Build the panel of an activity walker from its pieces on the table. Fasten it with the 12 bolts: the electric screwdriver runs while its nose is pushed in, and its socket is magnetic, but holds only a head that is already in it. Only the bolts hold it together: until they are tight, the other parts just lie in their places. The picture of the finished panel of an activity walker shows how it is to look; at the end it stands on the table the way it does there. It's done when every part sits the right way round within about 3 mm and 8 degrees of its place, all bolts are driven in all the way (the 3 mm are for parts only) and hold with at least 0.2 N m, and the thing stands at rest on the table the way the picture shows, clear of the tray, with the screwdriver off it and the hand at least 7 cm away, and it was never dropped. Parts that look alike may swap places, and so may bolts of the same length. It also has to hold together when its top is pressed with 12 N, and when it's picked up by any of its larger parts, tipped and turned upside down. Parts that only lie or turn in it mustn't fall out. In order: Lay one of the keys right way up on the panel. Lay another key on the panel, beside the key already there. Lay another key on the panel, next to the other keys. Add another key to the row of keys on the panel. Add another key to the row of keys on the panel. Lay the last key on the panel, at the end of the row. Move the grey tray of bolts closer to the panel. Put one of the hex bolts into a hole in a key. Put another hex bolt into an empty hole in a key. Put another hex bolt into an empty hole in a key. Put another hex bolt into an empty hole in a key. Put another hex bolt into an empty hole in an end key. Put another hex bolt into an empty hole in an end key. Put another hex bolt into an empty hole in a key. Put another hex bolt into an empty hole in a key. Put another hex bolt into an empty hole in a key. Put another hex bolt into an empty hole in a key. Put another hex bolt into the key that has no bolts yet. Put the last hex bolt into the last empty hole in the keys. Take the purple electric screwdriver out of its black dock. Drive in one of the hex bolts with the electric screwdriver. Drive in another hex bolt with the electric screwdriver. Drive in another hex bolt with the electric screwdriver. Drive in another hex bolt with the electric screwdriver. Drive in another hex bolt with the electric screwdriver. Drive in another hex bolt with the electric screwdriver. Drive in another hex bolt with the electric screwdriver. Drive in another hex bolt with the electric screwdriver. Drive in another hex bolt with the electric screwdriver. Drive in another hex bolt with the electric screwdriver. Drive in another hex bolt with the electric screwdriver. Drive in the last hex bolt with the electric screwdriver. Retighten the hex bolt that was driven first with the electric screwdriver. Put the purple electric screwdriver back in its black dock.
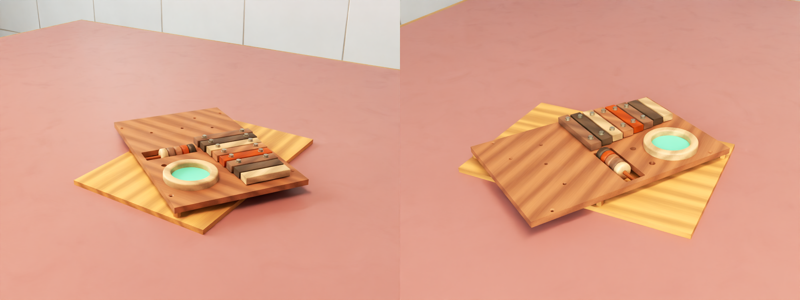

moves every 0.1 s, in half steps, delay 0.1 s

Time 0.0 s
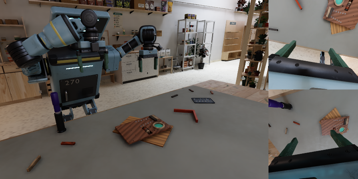C518 R452530426500600500583500555110e384508413 L521546492500600500417500445110e519492569

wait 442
R500496500 L500496500
R500482500 L500482500e493476501
R498464501499500498500 L498466501499500498500e487452503
R497452502 L498452501e487438503
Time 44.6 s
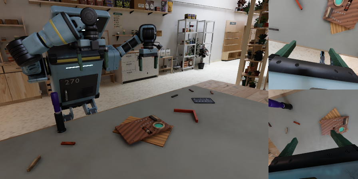C518 R452526426500600500583500555110e383504414 L521542492501600500417500445110e517487570

R498444501 L498444501e487430503
R501438502 L500438500e486422501
R501436502e501442514 L500436500e488418501
R498440501e500444513 L501442502500500500500e493420501
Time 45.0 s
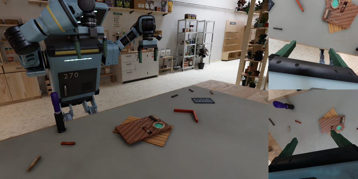C518 R452514426500600500583500555110e383494416 L521530493501600500417501445110e514476570

R500450500e497448512 L500450500e498426501
R502468499e497460512 L500464500e503438500
R502486496 L502484499e508456497
R502502496501500502500e500496503 L503502498501500502500
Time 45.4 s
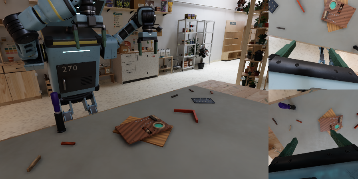C518 R452504426500600500583500555110e382482420 L521520493501600500417501445110e511460569

R502506496 Le509496495
R502506499
hold
L498494501
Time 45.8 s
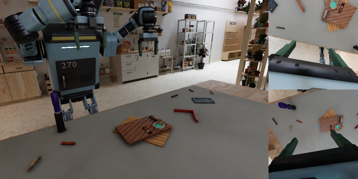C518 R452506426500600500583500555110e383483419 L522521492500600500417500445110e512459569

hold
hold
hold
hold
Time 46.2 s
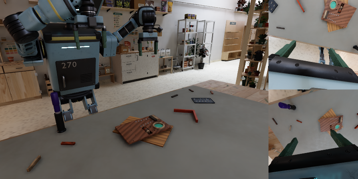C518 R452505426500600500583500555110e383483420 L521521492500600500417500445110e512459569

hold
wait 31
B500501500
B500503500
B500506500
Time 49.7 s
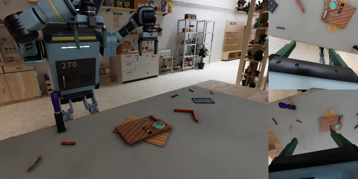C518 R452505426500600500583500555110e383483420 L521521493500600500417500445110e512459569

B499510500
B499514500
L501500502 B499517500
B499520500
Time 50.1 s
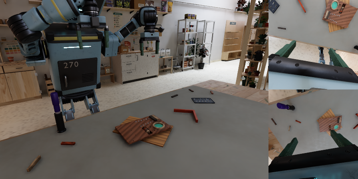C518 R456505429500600500583500555110e388483423 L525521496500600500417500445110e517459573

B498523500
B498526500
B498529500
B498531500
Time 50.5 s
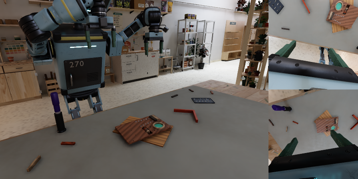C518 R464505436500600500583500555110e397483430 L534521502500600500417500445110e526459579

B498532500
B498534500
B498535500
B498537500
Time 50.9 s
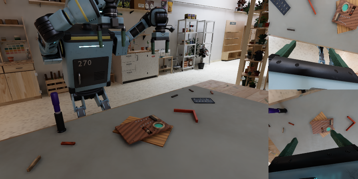C518 R476505444500600500583500555110e408483439 L545521511500600500417500445110e538459588

B498538500
B498538499
B497538499
B497538500
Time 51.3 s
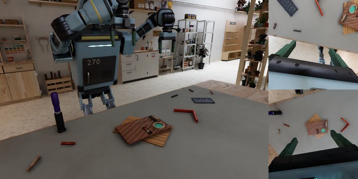C518 R490505454500600500583500555110e422483449 L559521521500600500416500445110e552459598

B498538500
B498537500
B498536500
B498535500
